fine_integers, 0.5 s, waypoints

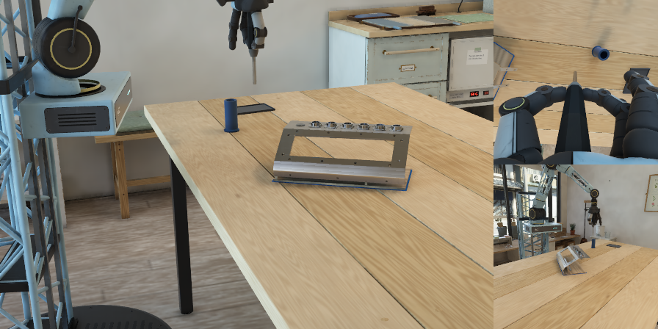R 506 389 264, 0 2 -100, -29 96 2, 22, tips 0 -25 158, 30 94 176, 0 19 160, -30 95 176. Camera 408 -1680 579, 3 95 -31, 100 -4 -3
50614,38885,26423,-4570,31010,288,2151,0,-2548,15771,3034,9422,17619,0,1933,15995,-3034,9516,17629

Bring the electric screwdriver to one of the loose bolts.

62644,25134,28662,-5578,30939,3,745,0,-1318,15215,3034,9430,17612,0,-160,14798,-3034,9477,17646
